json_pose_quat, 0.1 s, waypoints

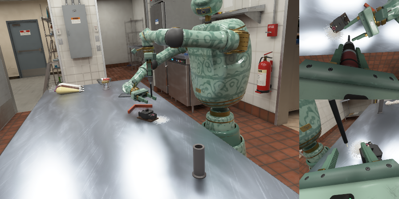R 440 -79 94, -46 86 -23, 88 47 -1, 64. L 434 -71 261, 1 0 -100, -29 -96 0, 34. Base. Camera 804 1164 480, -27 -92 -28, -95 30 -8
{"right": {"position": [0.440, -0.079, 0.094], "rotation": [0.533, -0.406, -0.670, -0.319], "gripper": 0.064}, "left": {"position": [0.434, -0.071, 0.261], "rotation": [0.001, 0.989, -0.148, 0.007], "gripper": 0.034}, "base": [0.000, 0.000, 0.000]}

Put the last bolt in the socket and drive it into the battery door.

{"right": {"position": [0.452, -0.066, 0.090], "rotation": [0.533, -0.410, -0.670, -0.315], "gripper": 0.078}, "left": {"position": [0.433, -0.071, 0.264], "rotation": [0.001, 0.990, -0.142, 0.005], "gripper": 0.024}, "base": [0.000, -0.001, 0.000]}
